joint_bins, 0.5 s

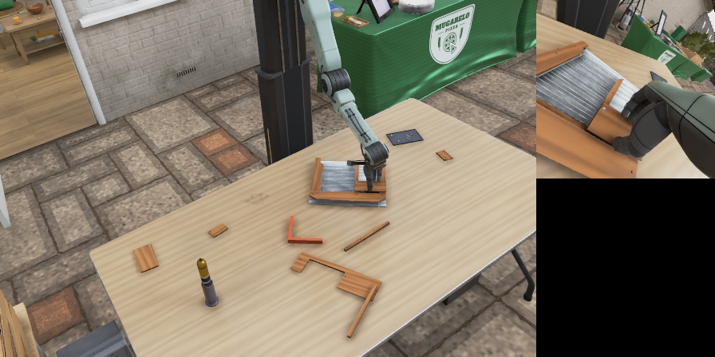R joints 16 25 47 19 -101 -148, 487 -64 58, 2 -2 -100, -66 75 -3, 46, tips 19 22 148, 27 85 150, 5 89 150, -16 82 145. Torso joints 834. Base. Camera 1495 -1218 1331, -65 43 -63, 61 79 -10

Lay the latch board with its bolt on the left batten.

127 128 127 126 130 129 70 128 128 128 128 128 128 128 128 128 128 128 128 128 128 128 128
